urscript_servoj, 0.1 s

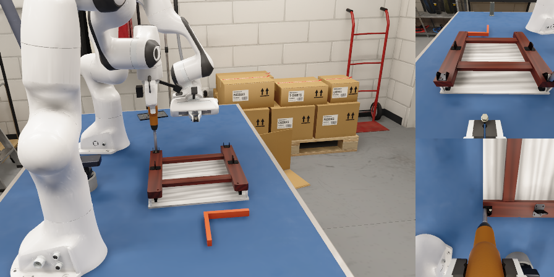R joints 7 10 62 129 -11 46 76, 256 133 228, 0 1 -100, 0 -100 -1, 35. L joints -42 11 32 152 70 65 21, 417 259 131, 0 -91 -41, -100 0 1, 2. Camera 319 -1138 618, 9 92 -38, 99 -11 -3
servoj([0.1154, 0.1697, 1.0855, 2.2581, -0.2002, 0.8038, 1.3301]) # right
rq_move(143) # right
servoj([-0.7265, 0.1993, 0.5589, 2.6610, 1.2231, 1.1271, 0.3696]) # left
rq_move(250) # left

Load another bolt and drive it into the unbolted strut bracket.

servoj([0.1169, 0.1740, 1.0832, 2.2631, -0.2044, 0.7961, 1.3327]) # right
rq_move(255) # right
servoj([-0.6888, 0.2370, 0.6090, 2.6785, 1.3540, 1.1697, 0.3066]) # left
rq_move(255) # left
